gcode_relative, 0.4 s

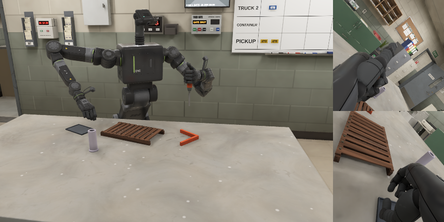R 298 -391 51, 15 12 -98, 94 30 18, 5, tips 18 32 107, 18 62 108, 6 43 75, -10 40 66, -21 39 59. L 464 81 323, -28 -96 7, -96 27 -11, 0, tips 68 -94 80, 22 -38 69, 5 -32 59, -11 -30 59, -28 -40 71. Base. Camera 1906 -591 618, -88 36 -31, 38 92 -1

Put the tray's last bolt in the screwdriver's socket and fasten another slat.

T1 G91 G1 X-24.5 Y-26.9 Z-0.8 A-3.2 B0.0 C2.3 S4.9
T2 G91 G1 X1.7 Y24.2 Z6.5 A0.0 B0.3 C0.8 S0.0
